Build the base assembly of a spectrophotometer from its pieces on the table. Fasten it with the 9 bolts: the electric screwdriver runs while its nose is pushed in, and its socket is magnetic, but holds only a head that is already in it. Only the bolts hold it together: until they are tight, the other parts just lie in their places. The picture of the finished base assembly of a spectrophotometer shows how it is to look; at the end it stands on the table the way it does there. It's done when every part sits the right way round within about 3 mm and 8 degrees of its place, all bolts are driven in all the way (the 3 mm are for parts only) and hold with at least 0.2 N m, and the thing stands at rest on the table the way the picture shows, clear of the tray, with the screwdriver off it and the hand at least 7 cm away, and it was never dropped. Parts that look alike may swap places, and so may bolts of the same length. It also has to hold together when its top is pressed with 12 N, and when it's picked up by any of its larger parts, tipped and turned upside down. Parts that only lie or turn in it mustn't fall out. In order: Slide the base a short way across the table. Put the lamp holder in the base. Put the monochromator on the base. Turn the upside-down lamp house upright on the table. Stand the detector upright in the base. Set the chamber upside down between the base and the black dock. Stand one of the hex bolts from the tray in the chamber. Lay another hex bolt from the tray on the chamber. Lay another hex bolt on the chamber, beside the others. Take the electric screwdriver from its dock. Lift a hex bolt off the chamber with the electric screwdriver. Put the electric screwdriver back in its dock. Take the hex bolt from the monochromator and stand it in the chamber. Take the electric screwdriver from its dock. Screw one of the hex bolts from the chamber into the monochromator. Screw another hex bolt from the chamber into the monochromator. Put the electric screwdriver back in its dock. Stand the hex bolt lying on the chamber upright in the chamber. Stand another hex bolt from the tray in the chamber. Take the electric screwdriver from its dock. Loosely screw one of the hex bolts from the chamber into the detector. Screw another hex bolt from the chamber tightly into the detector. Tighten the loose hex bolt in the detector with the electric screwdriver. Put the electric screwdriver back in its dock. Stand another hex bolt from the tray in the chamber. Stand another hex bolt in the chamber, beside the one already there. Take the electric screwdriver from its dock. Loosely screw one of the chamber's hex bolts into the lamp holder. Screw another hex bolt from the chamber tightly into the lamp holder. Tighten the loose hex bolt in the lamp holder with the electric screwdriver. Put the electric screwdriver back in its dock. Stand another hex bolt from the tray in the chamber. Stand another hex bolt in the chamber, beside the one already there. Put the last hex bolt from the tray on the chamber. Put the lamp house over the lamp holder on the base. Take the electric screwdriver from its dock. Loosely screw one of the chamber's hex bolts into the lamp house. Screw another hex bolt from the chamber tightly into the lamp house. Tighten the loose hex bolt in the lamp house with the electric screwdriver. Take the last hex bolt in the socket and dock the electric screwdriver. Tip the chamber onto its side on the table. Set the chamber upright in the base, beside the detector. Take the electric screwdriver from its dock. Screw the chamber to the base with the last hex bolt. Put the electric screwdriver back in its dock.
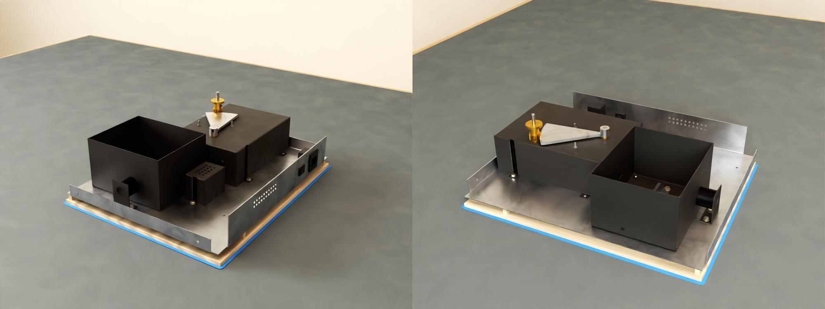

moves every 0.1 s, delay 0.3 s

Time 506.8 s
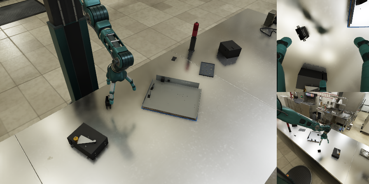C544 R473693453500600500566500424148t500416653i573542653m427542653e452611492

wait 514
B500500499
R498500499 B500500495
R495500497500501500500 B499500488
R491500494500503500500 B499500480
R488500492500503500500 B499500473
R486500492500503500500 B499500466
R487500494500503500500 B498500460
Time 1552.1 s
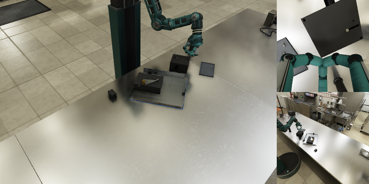C544 R583710559484599504472492596001t500490635i507504634m492504635e533675604

R462506500501504504500
R470506501501504503500
R481505500
R491502500500501502500
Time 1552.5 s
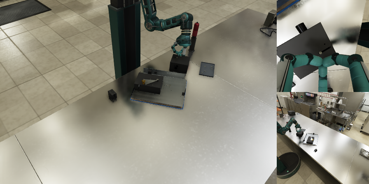C544 R564712560479597507480489597001t500490635i507504634m492504635e522678608

hold
hold
hold
Ri491495492
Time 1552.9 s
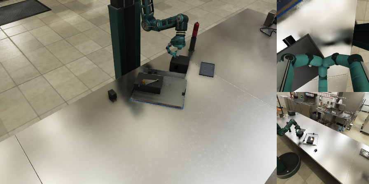C544 R558713560477597508482488598001t500490635i507504634m492504635e520679609

Rm510493491
hold
hold
hold
R500501500
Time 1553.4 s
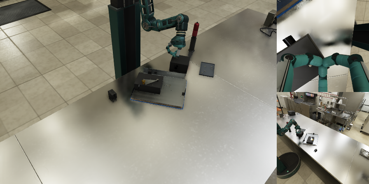C544 R559713560477597508482488598001t500490635i507504634m492504635e520679609

R500503500
R500505500
R501506500
R501506500m510493491
R500505500m510493491
R500504500t500508494m510493491
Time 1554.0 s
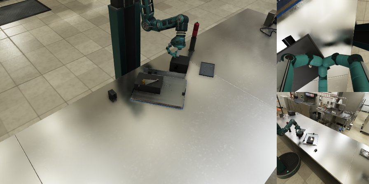C544 R559714560477597508482488598001t500490635i507504634m492504635e519679610

R500503500m510493491
Rm510493491
Rm510493491
Rm510493491
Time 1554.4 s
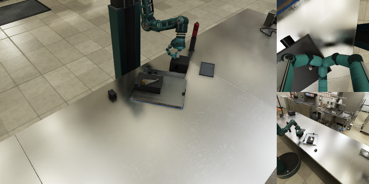C544 R559716560477597508482488598001t500490635i507504634m492504635e519679610

Rm510493491
Rm510493491
Rm510493491
Rt500504497i495497496m505496495
Rt500501500i499500500m501500500
Rt500499500i501500500m499500500
Rt500498500i502501500m498501500
Rt500497500i502501500m498501500
Rt500496500i503502500m497502500
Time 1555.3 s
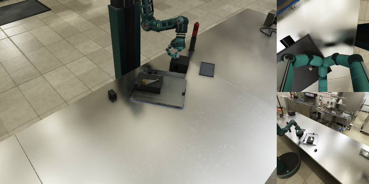C544 R559716560477597508482488598001t500490635i507504634m492505635e519679610

Rt500496501
Rt500496501m497502501
hold
Rt500497502m498501501
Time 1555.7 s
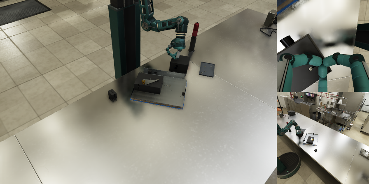C544 R559716560477597508482488598006t500487634i509505634m491505634e519679610

Rm498501501
Rm498501501
R500498500
R500495500
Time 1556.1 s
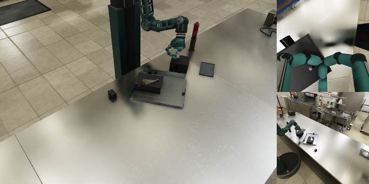C544 R559716560477597508482488598009t500485634i510506634m489506634e519679610

R502488499t500500501
R505480498t500501500i502501501
R506482498i502501502m500500501
R504491499i502501502
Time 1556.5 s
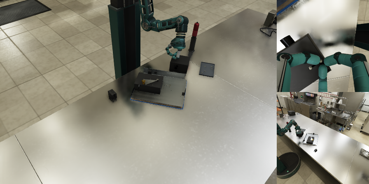C544 R559715560477597508482488598012t500484636i510506634m487507635e520679609

R501498500
Ri501501501m500500501
hold
hold
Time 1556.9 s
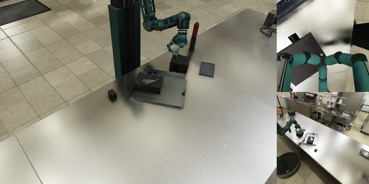C544 R561709559477597508482488598013t500485636i512507636m487507636e522678608

hold
Rt500500501
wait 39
R500499500
R500495500
R500490500
R500485500
R500485500
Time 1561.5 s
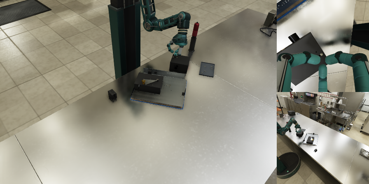C544 R561708559477597508482488598013t500485637i513507636m487507637e523678607

R500491500
hold
hold
hold
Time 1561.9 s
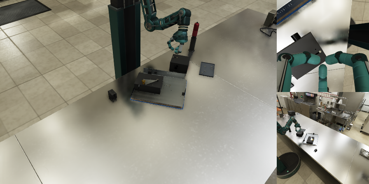C544 R561703559477597508482488598013t500485637i513507636m487507637e525677606

hold
Rt500496504i504502504m496502504
Rt500481512i519511514m481511514
Rt500455518i541524518m459524518
Rt500444512i552530511m448530511
Rt500453503i540523503
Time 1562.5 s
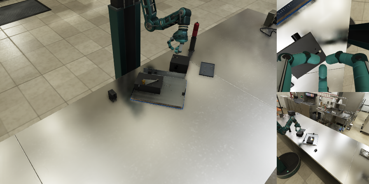C544 R561703559477597508482488598024t500479642i518510642m482510642e525677606

Rt500471497i525514497m475514497
hold
Rt500495499
hold
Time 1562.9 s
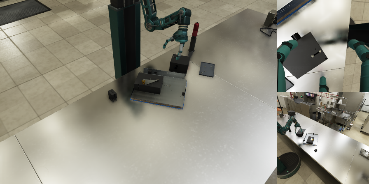C544 R561703559477597508482488598141t500420653i568539654m432539654e525677606

hold
hold
hold
R500499500
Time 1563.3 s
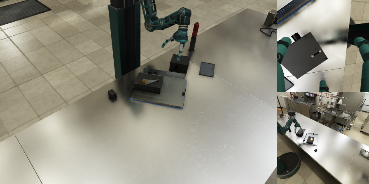C544 R561703559477597508482488598148t500415652i573542652m427542653e525677606

R500494500e500495500
R500487500e500488500
R500481500e499480500
R500476500e499475500
R500471500e499470500
R500468500e498466501
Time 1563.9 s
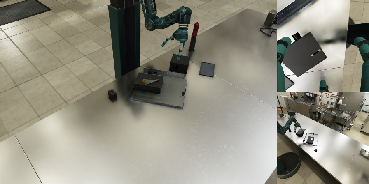C544 R561699559477597508482488598148t500415652i573542652m427542653e525673606

R500467500e497462502
R500467500e496458503
R500468500e494455504
R500471500e492455505
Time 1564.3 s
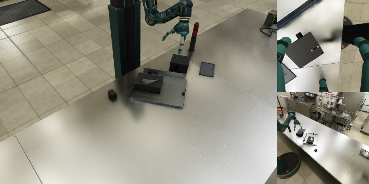C544 R561686559477597508482488598148t500415652i573542652m427542653e526662605

R500476500e491456506
R500481500501500500500e490460507
R501488500e490467507
R501495499e491476506
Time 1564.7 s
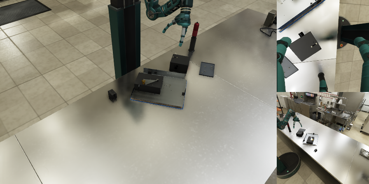C544 R560673560477597507482488598148t500415652i573542652m427542653e527652604

hold
hold
hold
hold
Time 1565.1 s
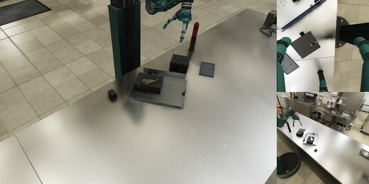C544 R561668559477597508482487598148t500415652i573542652m427542653e525644606

R500499500
hold
hold
hold
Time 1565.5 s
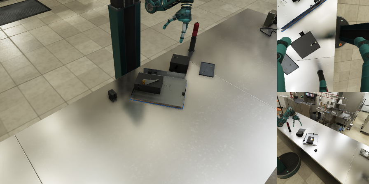C544 R561669559477597508482487598148t500415652i573542652m427542653e525644606

hold
R503499504500498500500t500506500i496497500m504498500
R509499511500495499500
R517498521500492497500t500510500i492495500m508495500
R525497530500488495500t500510500i490494500m509495500
R529497536501485495500t500509500i490494500m509495500
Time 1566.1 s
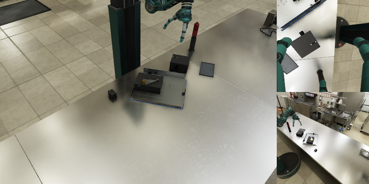C544 R562668561477597507479488597144t500420653i569540653m430540653e525644606

R531498539501484494500t500507500i490494500m509495500
R533498540501483494500t500505500i490494500m509495500
R533498540501483494500t500505500i490494500m509495500
R533498540502483494500t500506500i490494500m509495500
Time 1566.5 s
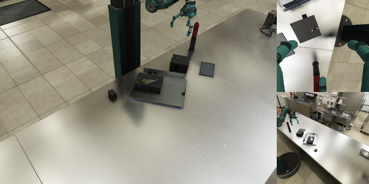C544 R575667576483599503458490590119t500431653i558533653m441534653e526645611

R534499539502483494500t500507500i490494500m509495500
R533499538501484494500t500508500i490494500m509495500
R532499536501485493500t500509500i490494500m510494500
R527500531501487494500t500509500i490494500m510494500
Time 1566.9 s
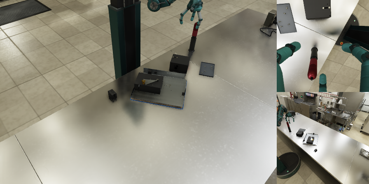C544 R590667592491600501436493576097t500438653i546527653m451528653e529644614

R520500524500490496500t500508500i495497500m510494500
R512499515500494497500t500509500i496498500m505497500
R505499506t500512500m504498500
R501500501501499499500t500503500i495497499m505497499
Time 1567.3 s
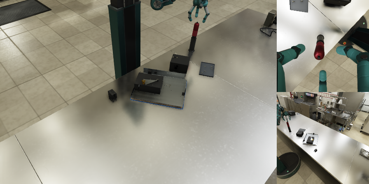C544 R602667606498600500422499562073t500449653i535520653m463522653e533643618

Rt500511498i484491495m517490495
Rt500519494i474485489m527485489
Rt500521494
Rt500496502i512507504m488507504
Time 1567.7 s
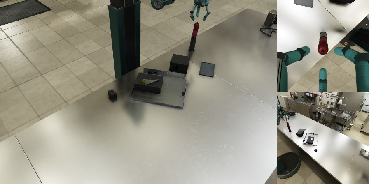C544 R604666607500600500420500560057t500458652i529517652m470517652e533643618

Ri521512508m479512508
hold
hold
Rt500499500
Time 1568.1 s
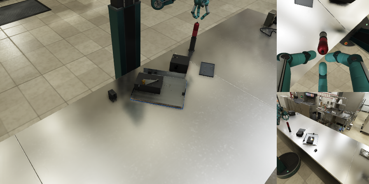C544 R604666607500600500420500560043t500466652i524514651m476514651e533643618

hold
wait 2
R500506500
R501515500499500501500
R500526501
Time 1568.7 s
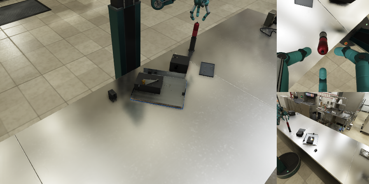C544 R604666607500600500420500560059t500462653i533519652m467519653e533643618

R500535501499500501500
R499542500
R499545500
R499539500
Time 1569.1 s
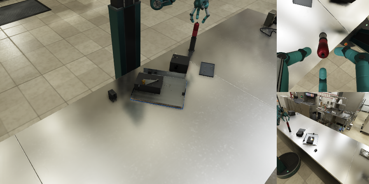C544 R604675607499600499420499560059t500462653i533519652m467519653e530644618

R499531500
R500522499
R500514500
R500507500
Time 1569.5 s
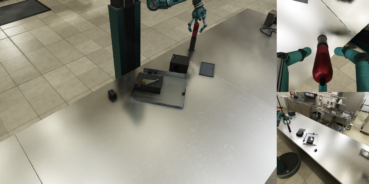C544 R603692607498600499420499561059t500462653i533519652m467519653e525645618

hold
hold
hold
hold
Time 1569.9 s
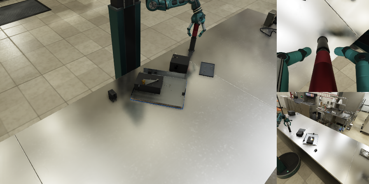C544 R603698607498600499420499560059t500462653i533519652m467519653e524645618

R500500500
R500501500
R500502500
hold
R500501500
R500502500
R500502500
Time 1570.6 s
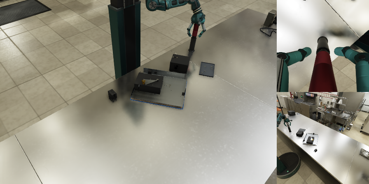C544 R603698607498600499420499561059t500462653i533519652m467519653e524645618

R500502500
R500502500
R500503500
hold
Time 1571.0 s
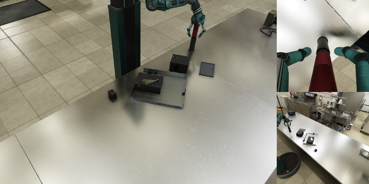C544 R603699607499600499420500561059t500462653i533519652m467519653e524645618

R500500500
hold
hold
hold
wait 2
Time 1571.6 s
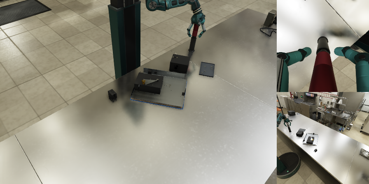C544 R603699607498600499420499561059t500462653i533519652m467519653e524645618

hold
Rt500505500i496498500m505497500
hold
Rt500505500i496498500
Rt500505500i496498500m505497500
Rt500505500i496498500m505497500
Rt500505500i496498500
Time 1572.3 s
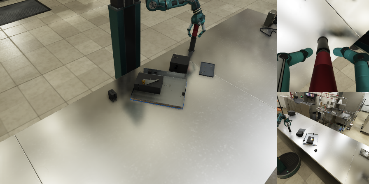C544 R603699607498600499420499561050t500466653i530517652m471516653e524645618

Rt500505500i496498500m505497500
Rt500505500i496498500m505497500
Rt500505500i496498500m505497500
Rt500505500i496498500m505497500
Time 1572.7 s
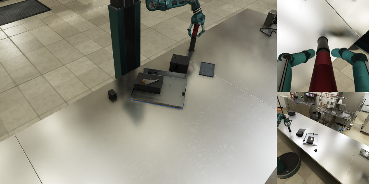C544 R603699607498600499420499561039t500473653i525515652m476514653e524645618

Rt500501500i496498500m500500499
Rt500504498i496498498m506497497
Rt500515493i483490491m519489489
Rt500524487i472484482m531482480
Rt500528485i468481478m534480476
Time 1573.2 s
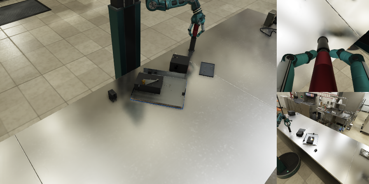C544 R603699607498600499420499561031t500477652i521512652m480512652e524645618

hold
Rm533481477
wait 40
R499498500
R499494500
R500487500
R500476500
R501466500
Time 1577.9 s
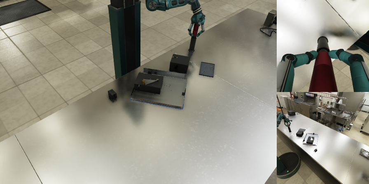C544 R603698607498600499420499561028t500478652i521512651m481511652e524645618

R501457501
R501451501500500499500i468482478m532481478
R500448501501500499500m532481478
R496453497501503500500m532481478
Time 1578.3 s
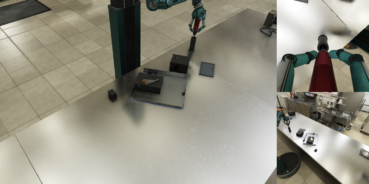C544 R603685607499600499420500561028t500478652i521512651m481511652e527645618

R491467488501508500500
R486483480500513500500
R483496474500517500500
R480503472500518500500m532481478
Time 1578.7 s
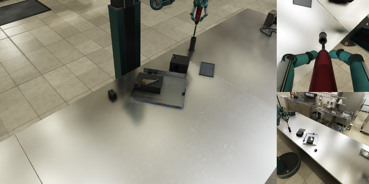C544 R602667606500600500424500565028t500478652i521512651m481511652e532644618

R479506471500519501500m532481478
R479506471500519501500m532481478
R480505471499519500500m532481478
R479505470499519500500m532481478
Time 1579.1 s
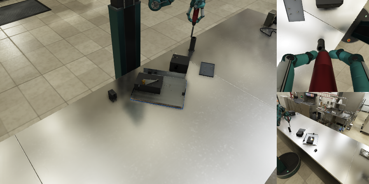C544 R593667594500600500443500582028t500478652i521512651m481511652e528645615

R479505470500519500500m532481478
R479505471500519500500m532481478
R480505471499519501500m532481478
R480505471499519501500m532481478
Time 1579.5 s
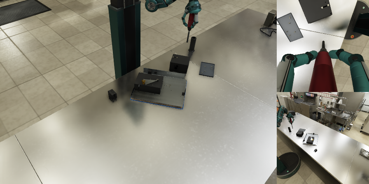C544 R584670582501600501469500595028t500478652i521512651m481511652e524645614

R480505471499518500500m532481478
R479505471499518500500m532481478
R480504472500518501500m532481478
R483503476500516501500m532481478
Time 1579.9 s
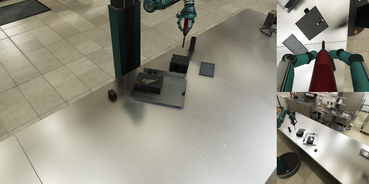C544 R575672569500600500497500600028t500478652i521512651m481511652e521646612

R487503481499512500500m532481478
R491502487499508500500m532481478
Rm532481478
Rm532481478
